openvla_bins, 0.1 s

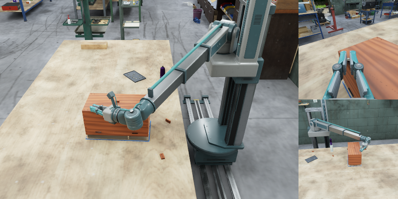R -254 41 1238, -83 -18 52, 55 -45 71, 6. Base. Camera 899, 0 -84 -55

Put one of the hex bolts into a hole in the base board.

128 128 128 128 128 128 56 128 128 128
